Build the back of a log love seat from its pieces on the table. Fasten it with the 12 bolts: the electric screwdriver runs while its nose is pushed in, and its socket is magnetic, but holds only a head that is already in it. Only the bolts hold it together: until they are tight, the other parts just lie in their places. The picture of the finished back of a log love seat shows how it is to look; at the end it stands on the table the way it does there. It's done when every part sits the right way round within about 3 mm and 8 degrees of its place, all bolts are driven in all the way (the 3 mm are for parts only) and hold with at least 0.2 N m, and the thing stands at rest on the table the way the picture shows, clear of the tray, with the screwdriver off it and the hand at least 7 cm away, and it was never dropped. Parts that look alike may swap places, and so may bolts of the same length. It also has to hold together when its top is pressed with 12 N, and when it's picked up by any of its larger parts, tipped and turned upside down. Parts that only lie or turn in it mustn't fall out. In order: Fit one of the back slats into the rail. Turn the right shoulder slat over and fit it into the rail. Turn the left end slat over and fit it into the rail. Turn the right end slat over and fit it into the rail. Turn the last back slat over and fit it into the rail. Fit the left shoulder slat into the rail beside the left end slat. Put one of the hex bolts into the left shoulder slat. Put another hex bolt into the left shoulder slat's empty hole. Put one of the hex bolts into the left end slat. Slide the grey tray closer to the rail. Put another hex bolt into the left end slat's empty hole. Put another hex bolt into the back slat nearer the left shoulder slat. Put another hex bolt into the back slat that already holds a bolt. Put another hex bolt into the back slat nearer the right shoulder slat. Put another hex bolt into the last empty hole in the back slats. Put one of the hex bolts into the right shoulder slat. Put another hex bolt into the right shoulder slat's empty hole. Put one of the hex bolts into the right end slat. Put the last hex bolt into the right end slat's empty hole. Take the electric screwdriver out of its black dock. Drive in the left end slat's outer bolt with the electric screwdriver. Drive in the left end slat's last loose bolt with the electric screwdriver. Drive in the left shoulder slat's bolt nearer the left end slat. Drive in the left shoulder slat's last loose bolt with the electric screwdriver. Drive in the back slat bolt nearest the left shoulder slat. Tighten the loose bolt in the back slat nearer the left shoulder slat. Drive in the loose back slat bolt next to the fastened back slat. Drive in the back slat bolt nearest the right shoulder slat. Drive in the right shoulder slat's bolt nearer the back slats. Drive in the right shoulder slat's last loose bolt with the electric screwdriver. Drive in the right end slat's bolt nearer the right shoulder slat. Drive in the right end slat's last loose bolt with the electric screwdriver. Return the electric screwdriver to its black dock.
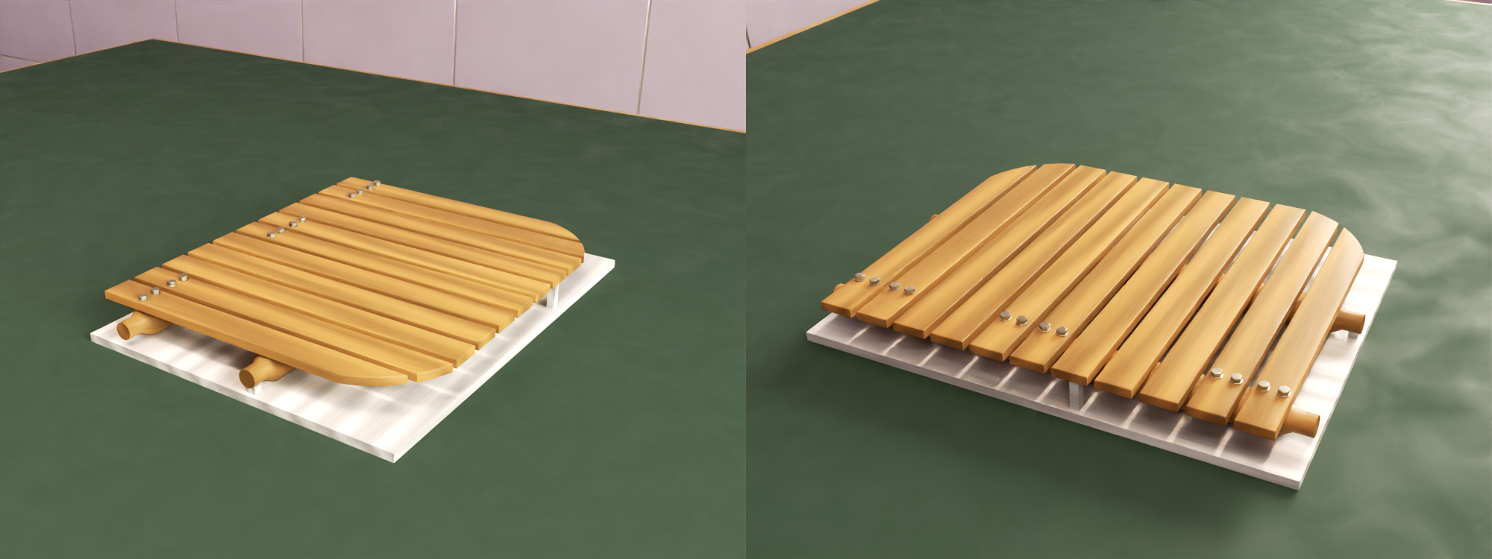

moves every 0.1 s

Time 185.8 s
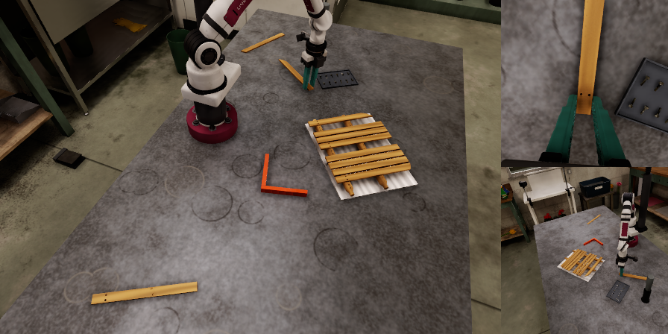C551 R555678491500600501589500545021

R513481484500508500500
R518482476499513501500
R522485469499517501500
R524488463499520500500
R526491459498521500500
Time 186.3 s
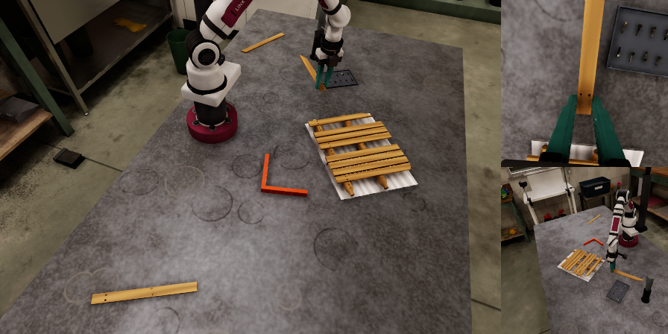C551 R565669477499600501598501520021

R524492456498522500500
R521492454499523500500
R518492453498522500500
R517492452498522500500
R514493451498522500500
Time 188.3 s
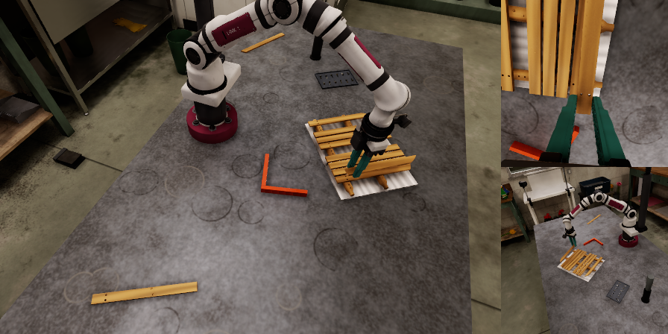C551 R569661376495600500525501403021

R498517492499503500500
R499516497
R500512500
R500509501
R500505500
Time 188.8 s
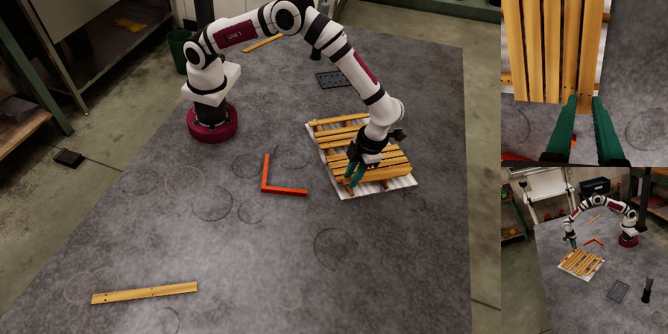C551 R569669374495600499522500403021

hold
hold
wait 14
R500501500
R499502500
R499504500
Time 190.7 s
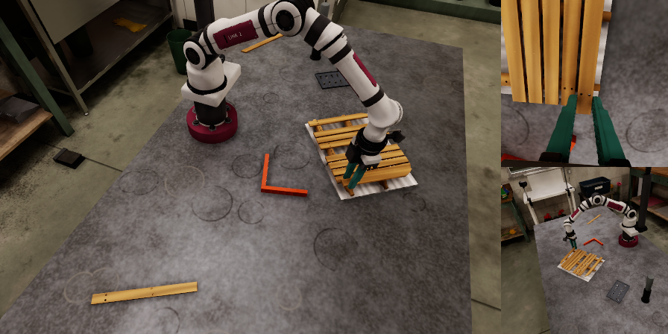C551 R568670374495600499522500403021

R500507500501500500500
R500507500
R499506500
R500505501
R500503501
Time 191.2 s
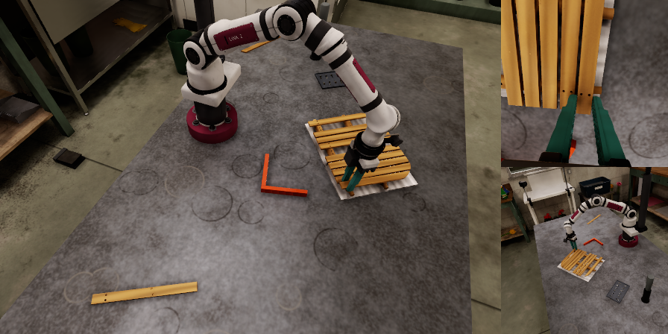C551 R568673374495600500522501403021

R500501500
hold
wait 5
R500500500500500500506
hold
hold
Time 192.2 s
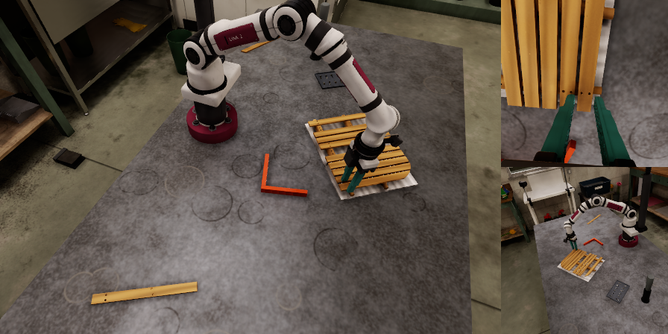C551 R568673374495600500522501403027

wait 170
R500498500
R500495500
R499491499
R498488496500501500504
R494486489
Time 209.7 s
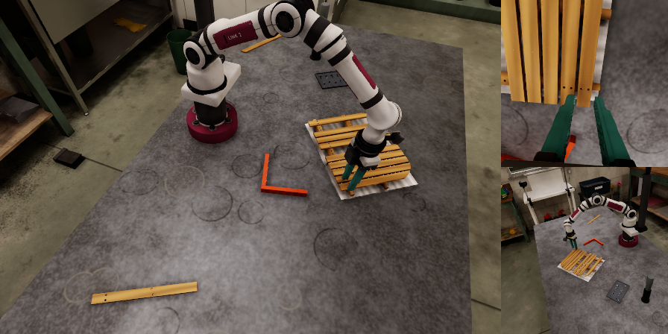C551 R568670374495600500522501402027

R490486481
R485489473
R481493466501501500500
R475497462
R471499462500501500500
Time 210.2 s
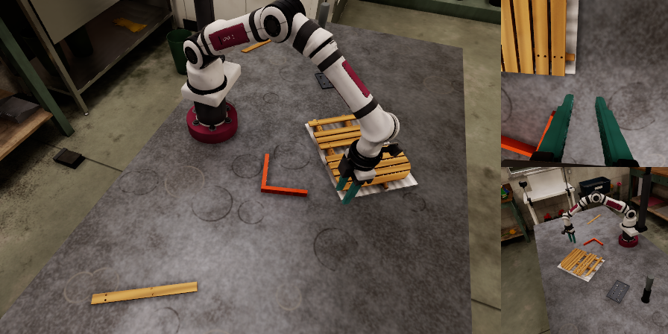C551 R559665358496600501521502402031

R468500461500501499500
R467501460500502499504
R465501462
R463502464499501500506
R460502466499501500500
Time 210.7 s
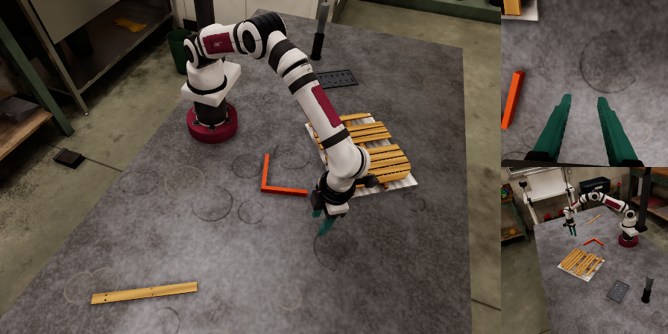C551 R542665340498600502519502402037

R458502468499501500500
R456501471499501500500
R454501473499501500500
R454501474500501500500
R454502476500502500506
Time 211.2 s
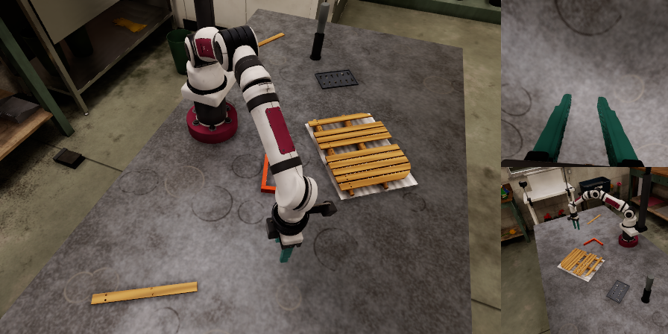C551 R516666322499600502516502401037

R453502478
R453501480499501500500
R452501482499501500497
R452501483499501500500
R452501485499501500500
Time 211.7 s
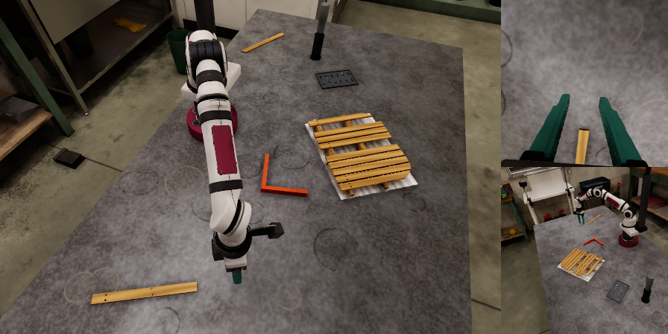C551 R490667311501600501514501401040

R454500487499501500500
R459500490
R466500493499501501500
R475500496
R483500498
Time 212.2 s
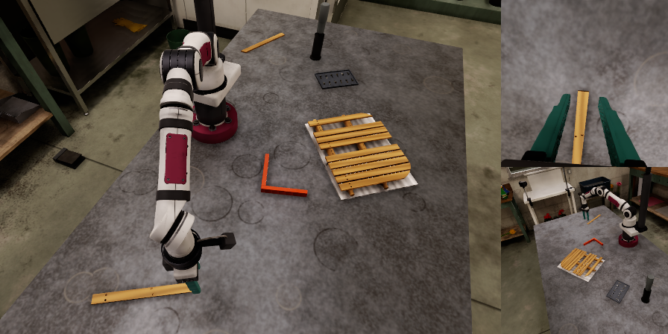C551 R469666307501600500513500401040

R491500499
R496501500500501500500
hold
R501500500
hold
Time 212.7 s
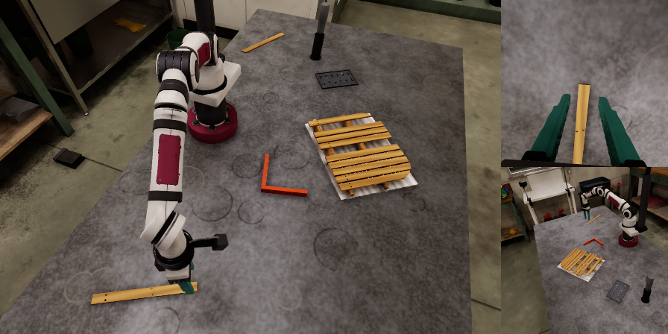C551 R467667307501600500512500401040

hold
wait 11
R500501500
R500504500
R500509500500500500503
R500514501
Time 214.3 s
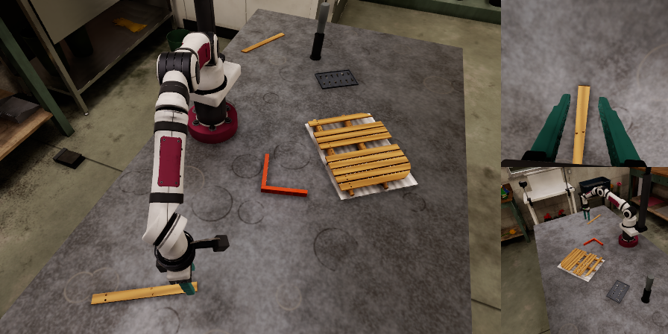C551 R467669307501600500512500401040

R500518501500500500497
R500521501
R500522501
R500518501500500500497
R500512500
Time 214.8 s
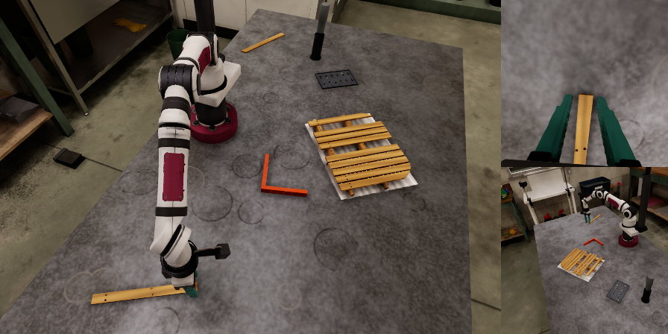C551 R467679307501600501512500401034

R500507500499500500497
R500505500
hold
hold
R500499500500500500497
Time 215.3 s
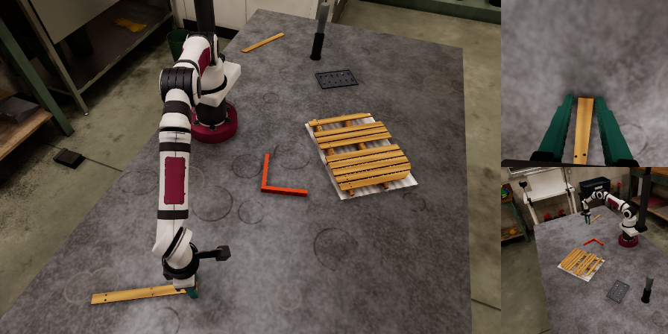C551 R467682307501600500512500401031

R500500500500500500496
hold
R500500500500500500497
hold
R500500500500500500497
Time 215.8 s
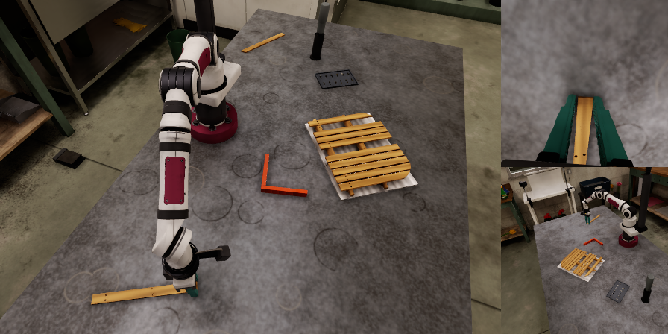C551 R467682307501600500512500401024

hold
R500500500500500500497
hold
hold
R500500500500500500496
R500500500500500500509
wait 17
R500498500
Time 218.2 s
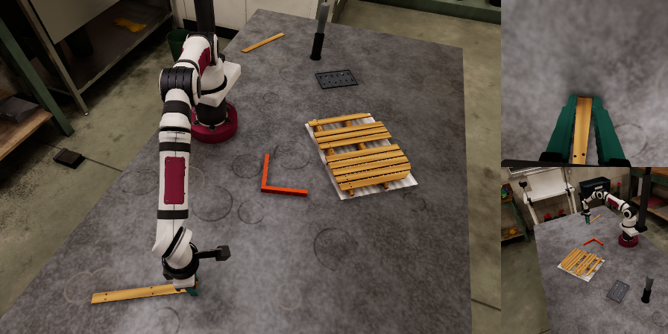C551 R467681307501600500512500401021

R501494499
R500490500501499501500
R499486501501498501500
R497483507503494502500
R496481514507489505500
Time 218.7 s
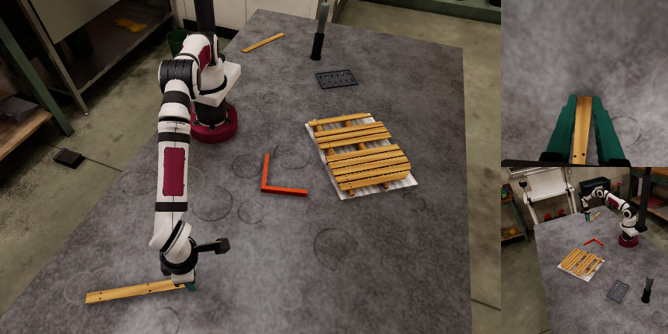C551 R467674309498600503518503402021

R493483523511483508500
R489486530514478510500
R485489535518473512500
R482488537521470513500
R480485534522470514500
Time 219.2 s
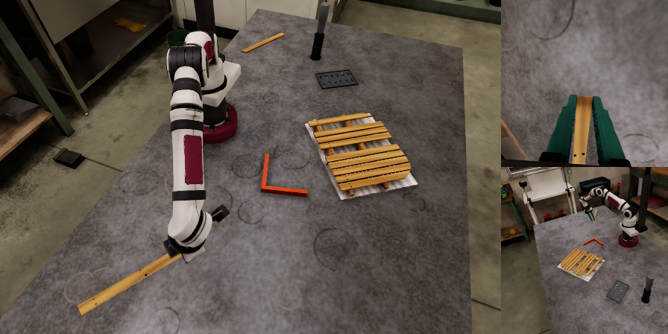C551 R460667326473593524556536426021

R479482531523470514500
R479478528525470514500
R478475525526471514500
R479473522527473514500
R481471518527474514500
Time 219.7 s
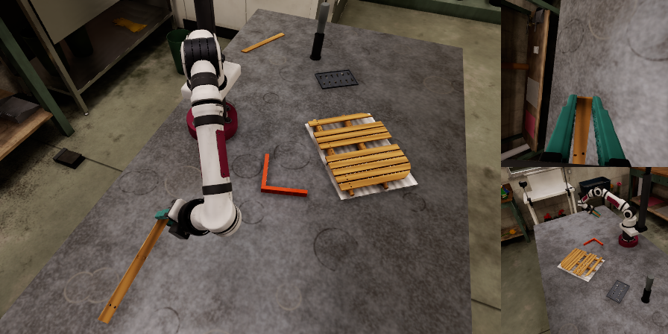C551 R448655339436568536568572486021

R484469513528474515500
R487468509529475516500
R490467505529477516500
R493467501529478517500
R498468498529479518500
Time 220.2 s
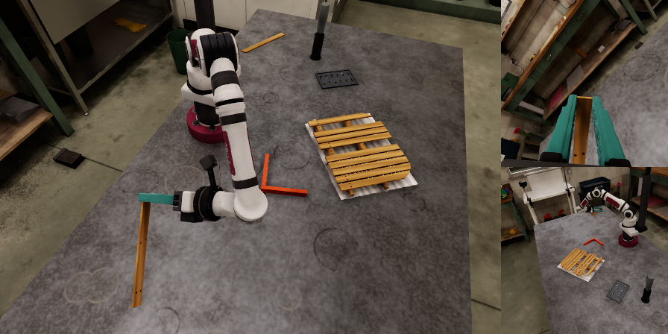C551 R443637343408529526538576552021

R503469495529479519500
R508471492529480521500
R514473491529482522500
R520478489529483523500
R526483487528484524500
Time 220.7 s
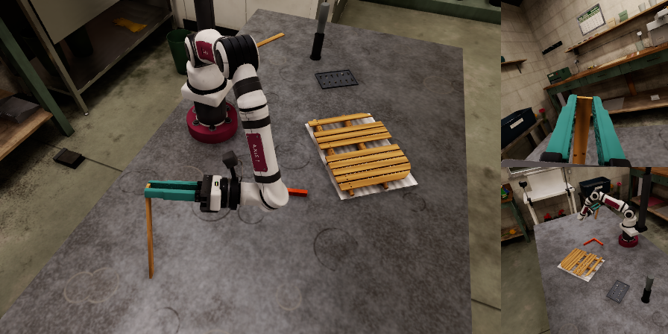C551 R448624339401489499494546589021

R529491487525485524500
R530500488521487522500
R529508492517489516500
R526515497514492509500
R523518501511495500500
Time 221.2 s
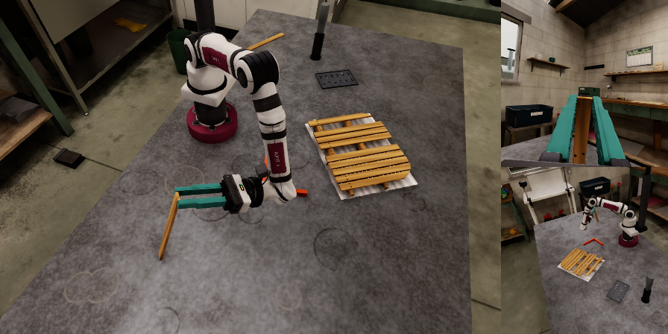C551 R464626334413464467464502593021

R522518504508498492500
R523518508507499485500
R525518510508500480500
R527519511509500477500
R528520512509501475500
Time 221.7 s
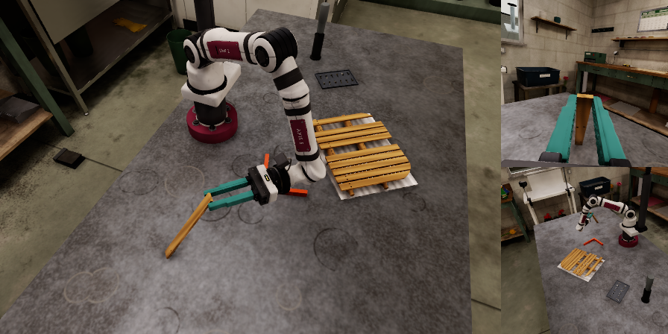C551 R477635339408494462462499593022

R528522512510501474500
R529523511511500473500
R528526511512500471500
R526528511512500470500
R523530510512500469500
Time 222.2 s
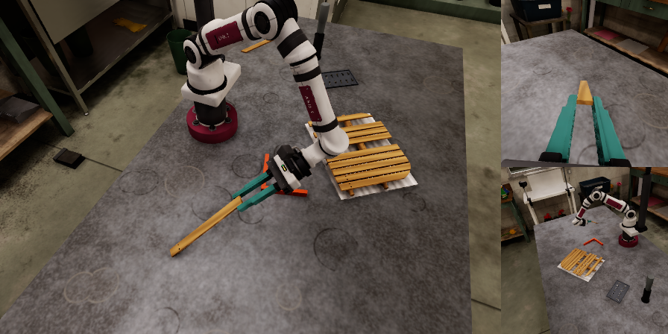C551 R493650346420551467462500593022

R520532509513501469500
R518534508514501468500
R516534507513500468500
R513534505513500468500
R510534504513500469500
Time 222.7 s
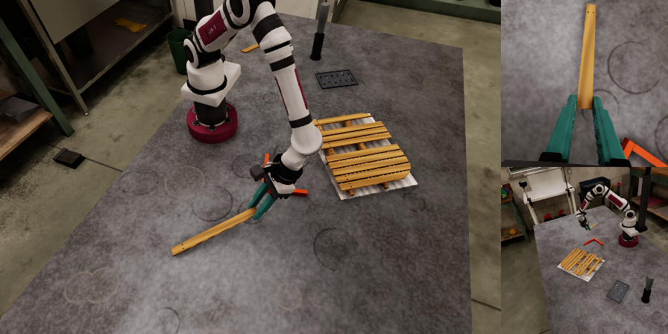C551 R502668349462591485463499593022

R508531503512500471500
R505527502510500474500
R502521500507500480500
R501516499505500486500
R500510500503500492500
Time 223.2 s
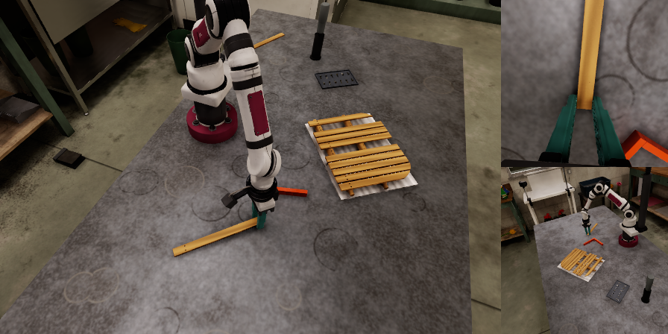C551 R505680350497600499463500593022

R500505500
R499503500
R499501500
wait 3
R500500500500500500514
R500500500500500500513
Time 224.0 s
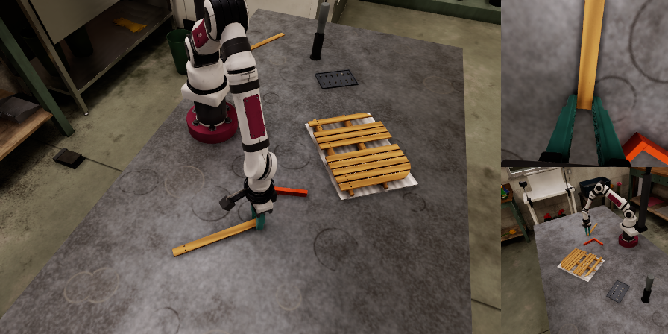C551 R505681350500600500463500593021

hold
hold
hold
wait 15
R500497500
R499494499
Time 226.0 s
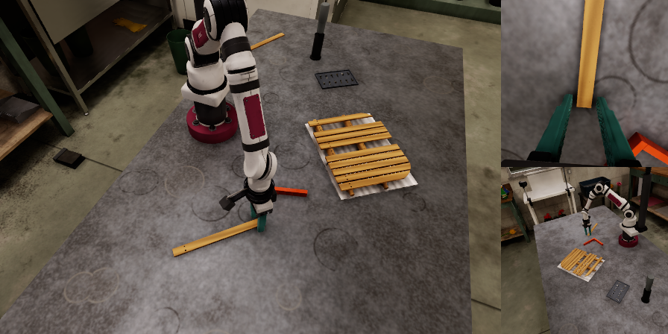C551 R505681350500600500463500593034

R495492496
R490490492500500500505
R481488487
R472487483
R464488479
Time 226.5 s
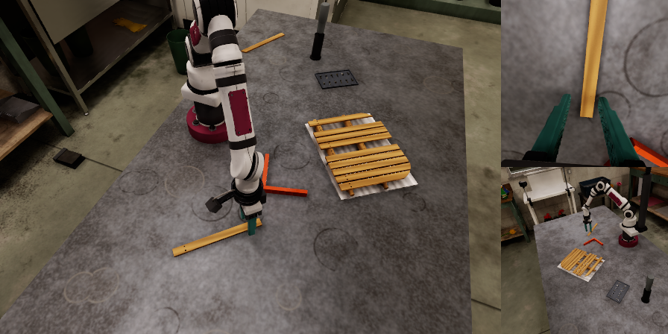C551 R496675344500600500463500593039

R459491478
R455492479
R453491481
R452490484
R453490486
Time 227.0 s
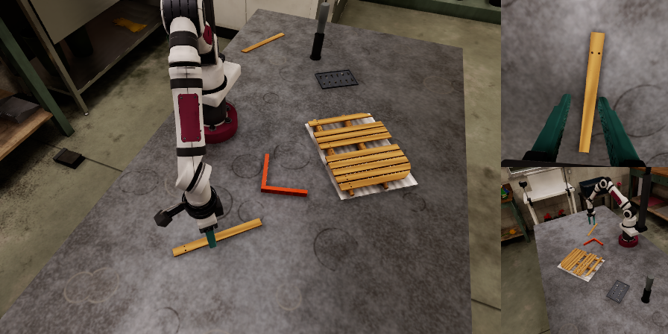C551 R472670334501600500463501593039

R460492489
R467493492
R476495495
R484497497
R492499499
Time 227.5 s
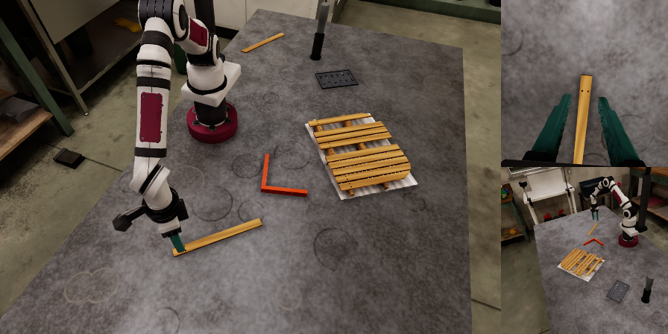C551 R456666330500600500463501593039

hold
hold
hold
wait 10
R500501500
R500505499
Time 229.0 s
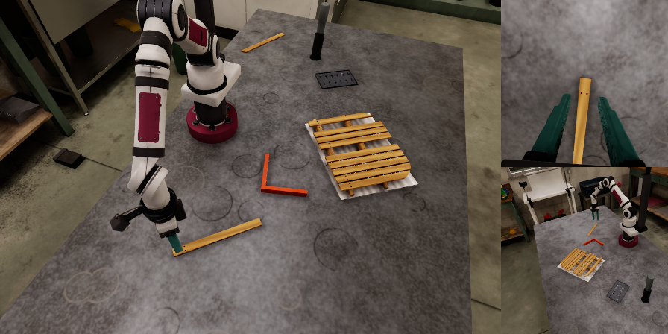C551 R456666330500600499463500593039

R501511500
R501517501
R500521501500500500497
R500523501
R500520501
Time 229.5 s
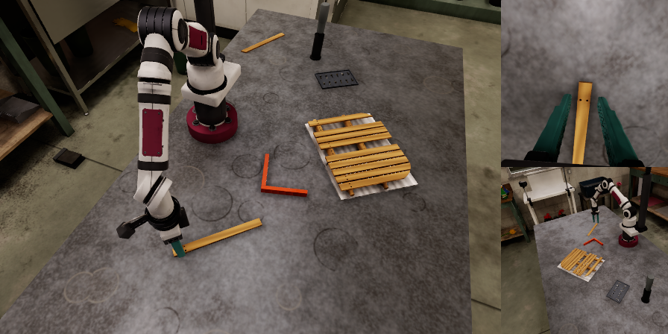C551 R456676330500600500463500593036

R500515500500500500497
R500510500
R500506500
R500503499
hold
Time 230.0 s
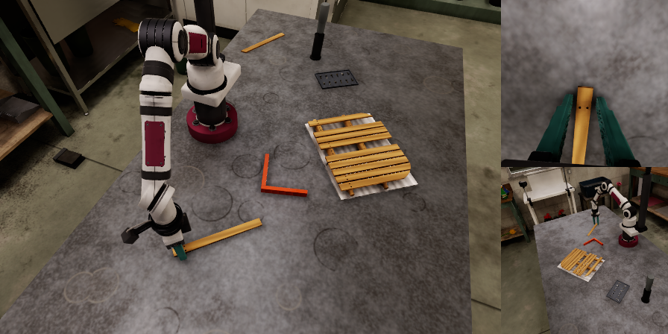C551 R456681330500600500463500593033

hold
R500500500499500500497
hold
hold
R500500501501500500497
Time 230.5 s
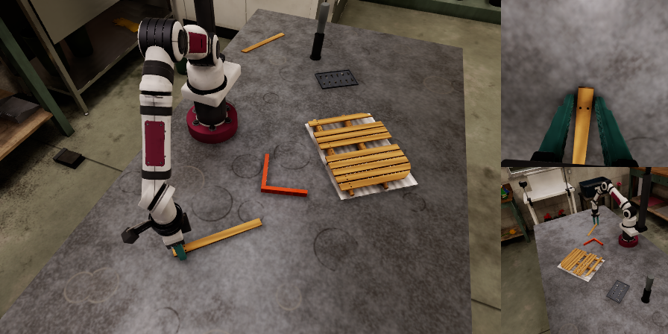C551 R456681330500600499463501593030

hold
R500500500500500500497
hold
R500500500500500500497
hold
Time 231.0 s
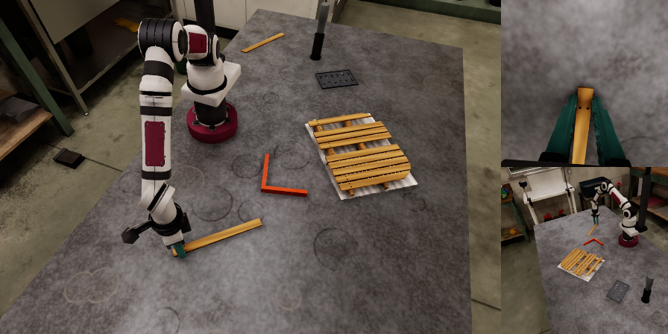C551 R456681330500600500463500593022

R500500500500500500497
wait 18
R500497500
R500494499
R502489499
R506485499
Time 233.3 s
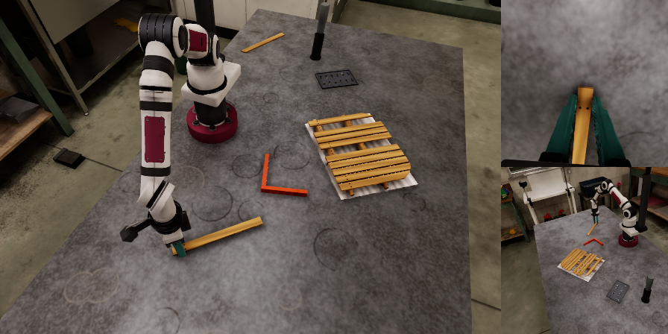C551 R456678330500600499463500593021

R514483500
R523483501
R533484502501501500500
R541485503501502500500
R547488506
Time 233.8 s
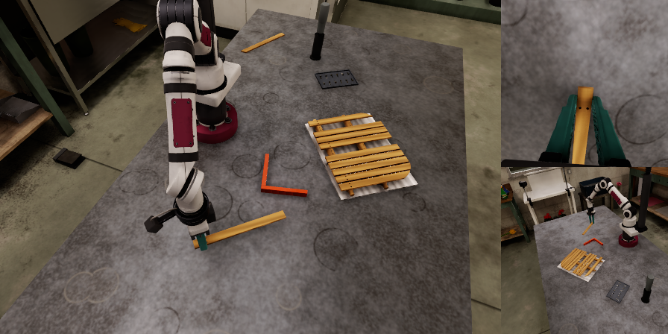C551 R473669331499600500465500594021

R549490509500501499500
R549493512500502499500
R551494515501502500500
R550494518501502500500
R549493520
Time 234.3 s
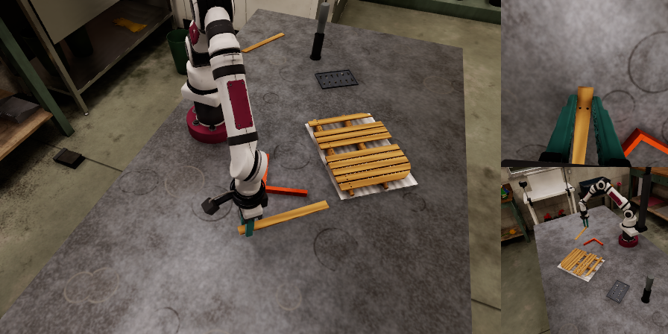C551 R500665339498600500468499595021

R547494522501501499500
R546495524501502499500
R545494527
R544494531500502499500
R542495533500502500500
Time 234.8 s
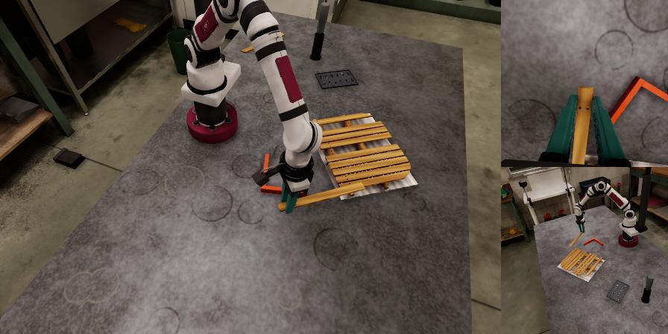C551 R525662353497600500471500596021

R541495535
R539495537501502499500
R537496538501502499500
R535497540501502500500
R532498542
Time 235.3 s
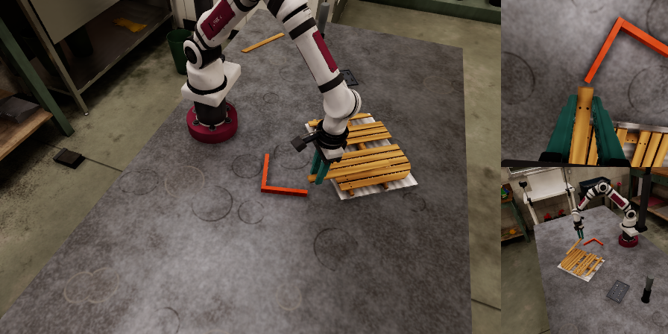C551 R545659374496600500474499596021

R529499543501501500500
R527500545500502500500
R524501546
R522501546501502499500
R517503541501502499500
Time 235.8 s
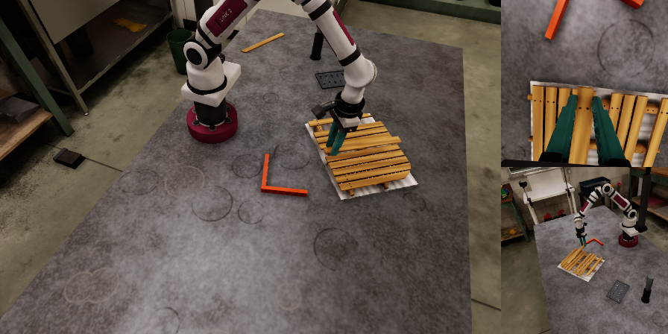C551 R557659396496600499476500597021

R512507533
R507512523
R504515515501500500500
R502516507
R501515502
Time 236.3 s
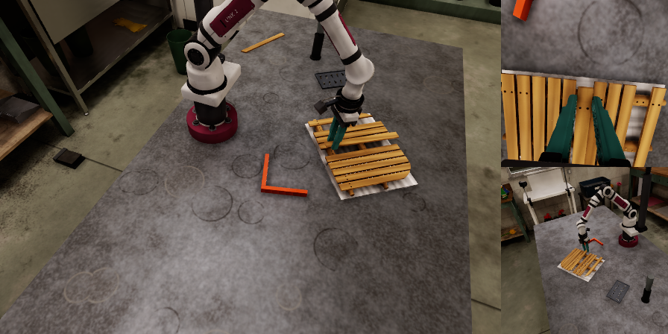C551 R561666407495600499477500597021

R500512500
R500508500
hold
R500501500
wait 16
R500501500
